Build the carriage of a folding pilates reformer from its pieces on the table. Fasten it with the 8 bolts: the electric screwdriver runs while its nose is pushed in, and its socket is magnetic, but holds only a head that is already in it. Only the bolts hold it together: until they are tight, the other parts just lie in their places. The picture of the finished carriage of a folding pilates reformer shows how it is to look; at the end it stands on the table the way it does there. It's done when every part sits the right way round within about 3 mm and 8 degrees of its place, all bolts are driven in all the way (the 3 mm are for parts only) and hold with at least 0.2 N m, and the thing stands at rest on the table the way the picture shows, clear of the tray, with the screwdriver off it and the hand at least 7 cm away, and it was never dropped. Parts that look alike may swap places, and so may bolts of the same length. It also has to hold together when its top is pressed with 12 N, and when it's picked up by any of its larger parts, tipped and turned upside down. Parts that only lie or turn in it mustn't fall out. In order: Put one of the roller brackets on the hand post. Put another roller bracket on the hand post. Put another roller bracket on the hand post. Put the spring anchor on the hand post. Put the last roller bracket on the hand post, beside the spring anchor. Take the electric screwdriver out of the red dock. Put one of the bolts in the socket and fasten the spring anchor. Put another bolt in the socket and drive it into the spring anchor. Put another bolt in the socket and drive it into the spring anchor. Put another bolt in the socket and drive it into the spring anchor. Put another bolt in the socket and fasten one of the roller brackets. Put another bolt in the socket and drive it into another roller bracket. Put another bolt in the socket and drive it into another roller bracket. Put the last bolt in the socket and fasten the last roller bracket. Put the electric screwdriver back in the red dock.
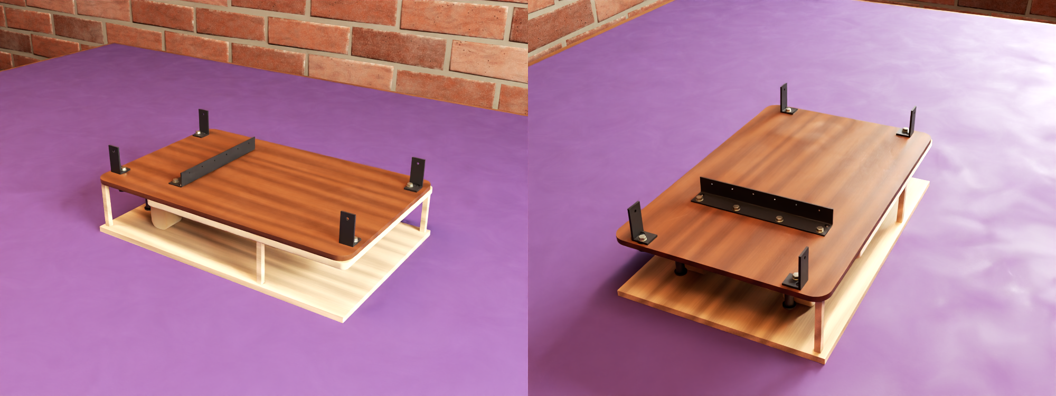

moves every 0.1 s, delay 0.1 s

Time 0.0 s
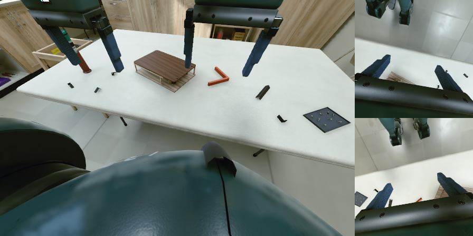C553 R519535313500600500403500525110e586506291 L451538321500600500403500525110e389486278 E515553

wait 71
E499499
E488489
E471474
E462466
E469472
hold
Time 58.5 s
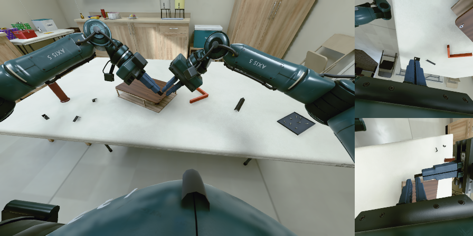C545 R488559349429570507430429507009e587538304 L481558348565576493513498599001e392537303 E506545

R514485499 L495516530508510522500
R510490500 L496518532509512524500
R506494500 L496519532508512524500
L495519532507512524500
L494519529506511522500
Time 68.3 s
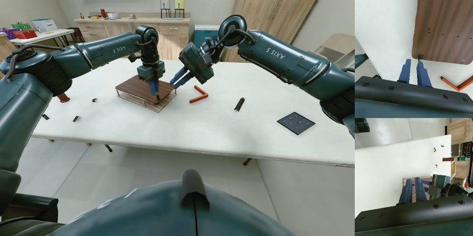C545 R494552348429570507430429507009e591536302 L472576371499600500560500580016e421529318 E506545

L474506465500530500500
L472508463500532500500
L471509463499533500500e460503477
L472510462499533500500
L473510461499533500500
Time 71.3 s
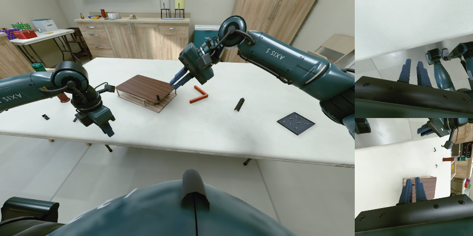C545 R494553348429570507430429507009e591536302 L435587321500600500584500446016e373537279 E506545

B502506500
B503510500
B503513500
B504516500
B505518500
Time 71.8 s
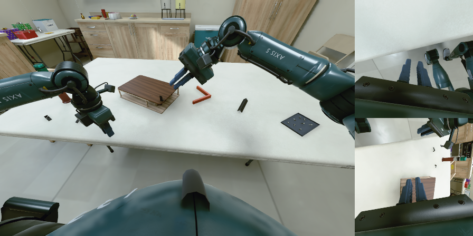C545 R494553348429570507430429507009e592536302 L435587321500600500584500446016e374537279 E506545

B506521501
R500500500 B506523501
B507525500
B508528500
B508530500
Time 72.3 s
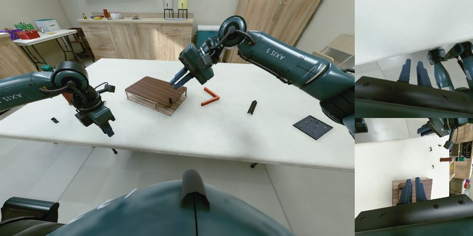C545 R494553348429570507430429507009e593536301 L435587321500600500584500446016e375537279 E506545

B508532501
L500500500 B509533501
B510535500
B510536500
B510537501
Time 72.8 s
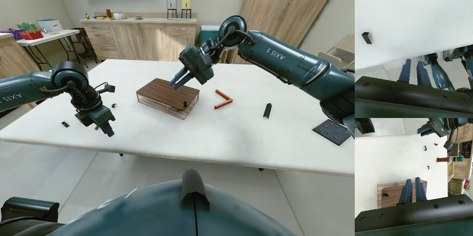C545 R494553348429570507430429507009e593536301 L435587321500600500584500446016e375537278 E506545

B510538501
B511538500
B511539500
B510539501
B510538501
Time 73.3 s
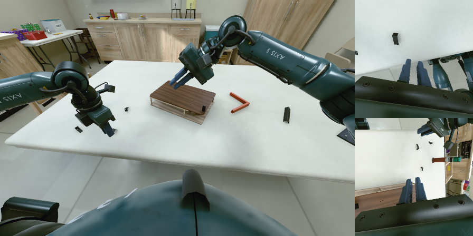C545 R494553348429570507430429507009e593536301 L435587321500600500584500446016e375537278 E506545

B510538501
B510538500
B510537500
B510535500
B510534501
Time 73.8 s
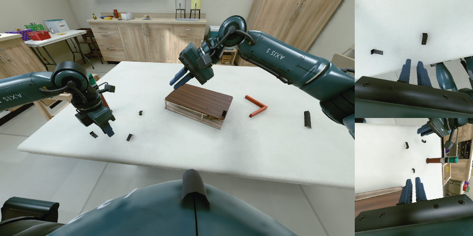C545 R494553348429570507430429507009e593536301 L435587321500600500584500446016e375537278 E506545

B509532501
B508531501
B508529500
B507527500
B507524500
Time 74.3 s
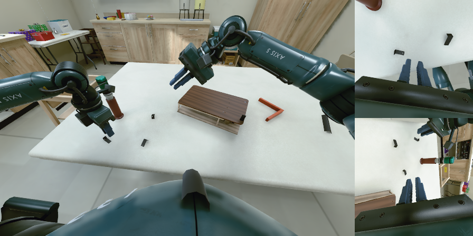C545 R494553348429570507430429507009e593536301 L435587321500600500584500446016e375537279 E506545

B506521500
B505519500
B504517501
B504514501
B503511500
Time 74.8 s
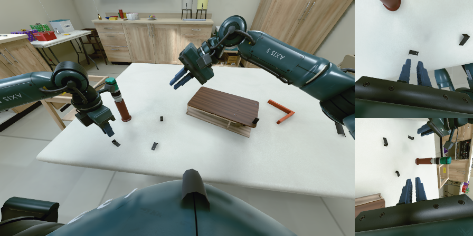C545 R494553348429570507430429507009e592536301 L435587321500600500584500446016e374537279 E506545

B502508500
B501505500
hold
hold
hold
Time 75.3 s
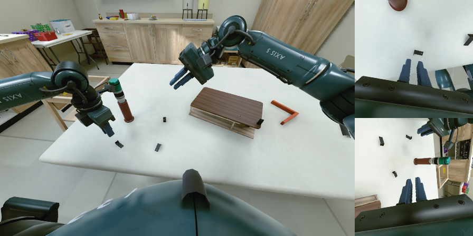C545 R494553348429570507430429507009e591536302 L435587321500600500584500446016e373537279 E506545

hold
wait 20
L500502500
L500504501
L501508501
L502511501500501500500
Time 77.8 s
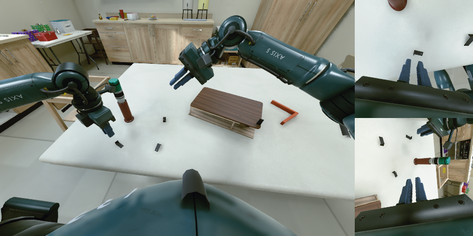C545 R494553348429570507430429507009e591536302 L435588321500600500584500446016e373537279 E506545

L502512501
L502511502
L501508502500500499500
L500506501
hold
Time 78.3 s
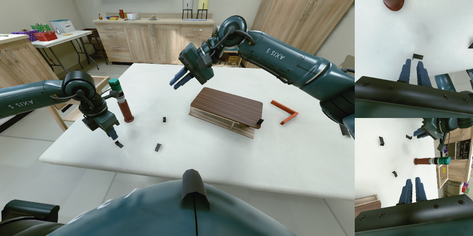C545 R494553348429570507430429507009e591536302 L436594322500600500584500445016e374539280 E506545

hold
hold
hold
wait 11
L500502501
L500504501
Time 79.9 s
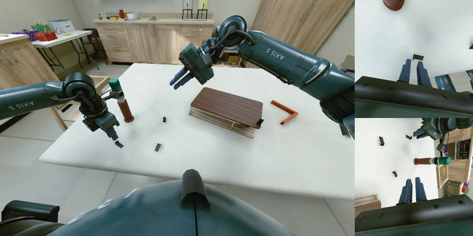C545 R494553348429570507430429507009e591536302 L436594322501600500584500445016e374539280 E506545

L500508500
L499511499
L499514499
L499515499
L500514500
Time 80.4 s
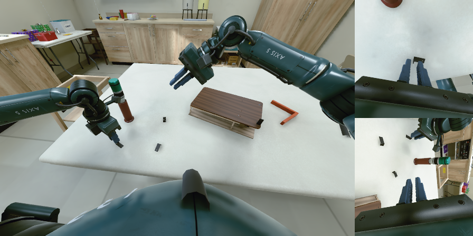C545 R494553348429570507430429507009e591536302 L436600322501600500584500445016e374540280 E506545

L500511501
L500507501
hold
L500501500
L500501500500500500495
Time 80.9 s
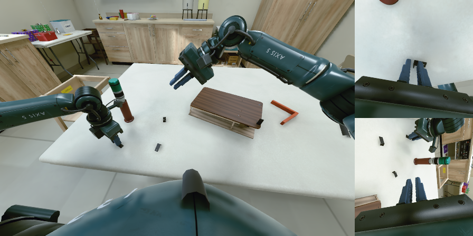C545 R494553348429570507430429507009e591536302 L436604322501600500584500445016e374542280 E506545

hold
L500500500500500500496
L500500500500500500497
L500500500500500500497
hold
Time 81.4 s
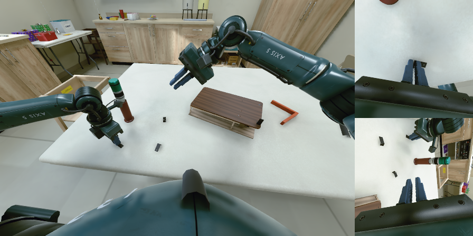C545 R494553348429570507430429507009e591536302 L436605322500600500584500445003e374542280 E506545

R500500500500500500505 L500499500500500500497
R503500499 L500497500
R508499498 L500493500
R515497496 L501487500500500500504
R522496494 L501481500
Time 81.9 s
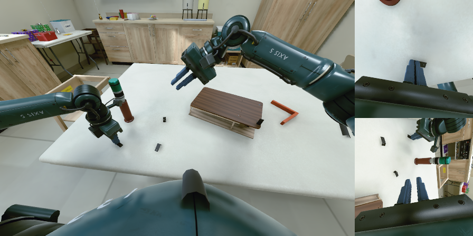C545 R497552347429570507430429507014e593536301 L436602322500600500584500445002e374541280 E506545

R530496492 L507477502499499498500
R536495491 L515475505499497495500
R533497491 L526476508499495492500
R525500493 L535477510498493489500e511493519
R514503496 L540480512497492488500
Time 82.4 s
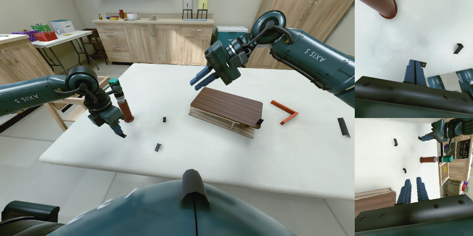C545 R513551343429570508430429507014e605537293 L445590325510600499586491450002e375539284 E506545

R505506498 L541482512497492487500
R499507500 L542483512497492486500
R497506500 L544481512497492486500
R497504500 L545480511496492486500
L545480512496492486500e518498519
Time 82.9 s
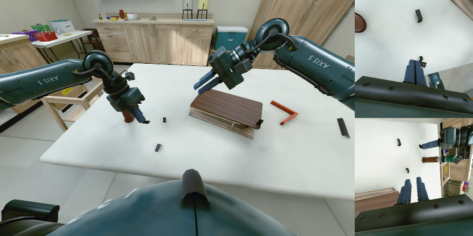C545 R515554342429570507430429507014e607539291 L468579332535594496587466465002e384538295 E506545

L543480513495493486500
L541480514495493487500
L540480513495493487500
L541478512494493486500
L538480511494493487500
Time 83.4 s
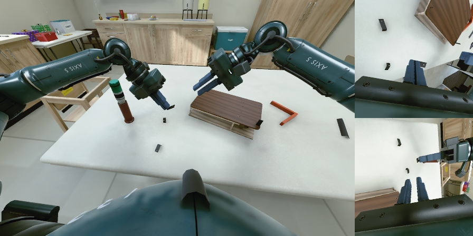C545 R515555342429570507430429507014e607540291 L491569339558581493579442482002e395539305 E506545

L534482510495494489500
L526487507497496492500
L517492504498498495500
L508496502499499497500
hold
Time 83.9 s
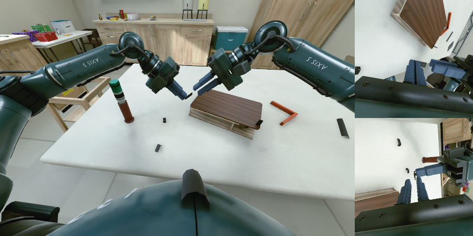C545 R515555342429570507430429507014e607540291 L506561343570571493570429492002e403540311 E506545

hold
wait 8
R499501500
R497502501
R495504502500501499500
R494505502
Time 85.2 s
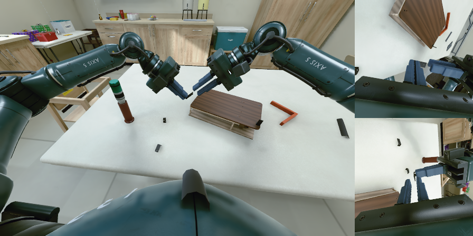C545 R514555342429570507430429507014e607540292 L506561343571570493570429492002e403540311 E506545

R493506502
R493507501
R494506501
R496504501
R498502501
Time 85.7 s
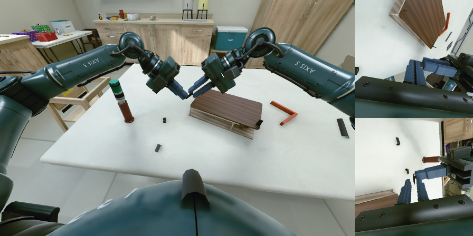C545 R511558343430571508429430508014e605541293 L506561343571570493570429492002e403540311 E506545

hold
hold
R500500500500500500495
hold
hold
R500499500500500500497
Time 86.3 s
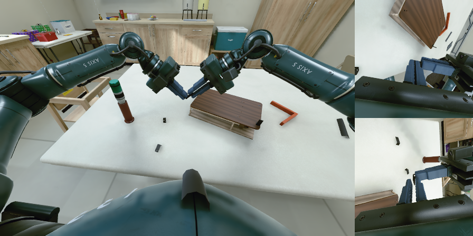C545 R510559343430571508429430508009e604541293 L506561343571570493570429492002e403540311 E506545

hold
R500500500500500500497
hold
hold
R500500500500500500504
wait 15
L500500500500500500514
L500500500500500500508
hold
hold
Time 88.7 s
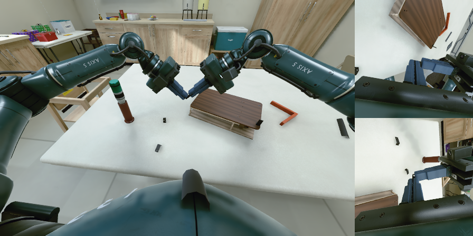C545 R510559343430571508430429508001e604541294 L506561343571570493570429492002e403540311 E506545

hold
hold
R501500500 L500499500
R502499500499501500500 L497497500
R503497501497503499500 L494494500
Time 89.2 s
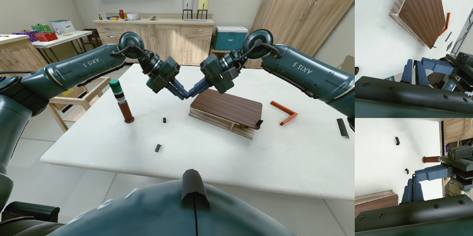C545 R510559343430571508429430508001e604541293 L506561343571570493570429492009e403540311 E506545

R505498504494506497500 L490490501
R505501506490510495500 L486486502
R505504509486516494500 L483484503
R504506511484520492500 L484484502
R504508513483521491500 L488488501
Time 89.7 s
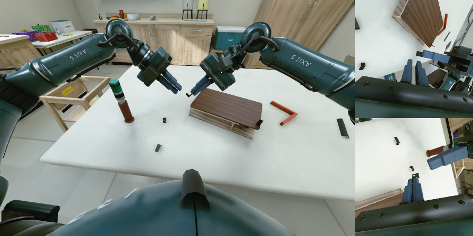C545 R513559347438578508429439535001e603537295 L499554343571570493570429492009e400538309 E506545

R503508513483522491500 L493493500
R503508513484524491500 L497497500
R504508513485525491500
R504509513487525491500
R503508513488525490500
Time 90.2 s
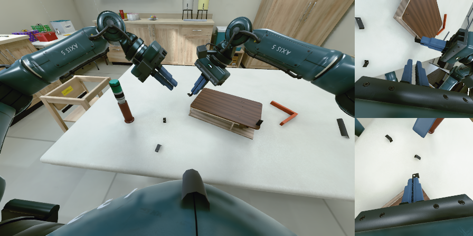C545 R515564354455589506447468578001e594531300 L496551344571570493570429492009e398537308 E506545

R503508512488525490500
R503508513489526490500
R504509513491527490500e479488506
R504508513492527490500
R505507513493527490500
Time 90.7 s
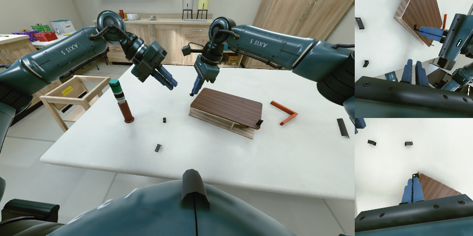C545 R517568361475597504489494599001e582524304 L496551344571571493570429492009e398537308 E506545

R504507513494527490500
R504507512495527490500
R503508512497526490500
R503512510498521492500
R503515507499516494500
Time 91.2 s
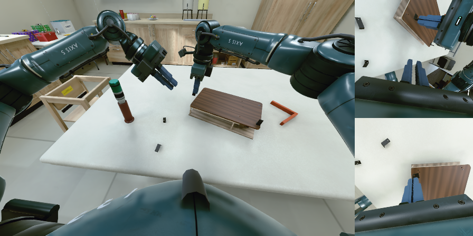C545 R519573368495600501538501593001e568522308 L496551344571570493570429492009e398537308 E506545

R502517505499510496500
R500517503500505498500
R499514501
R500509500
R500505500
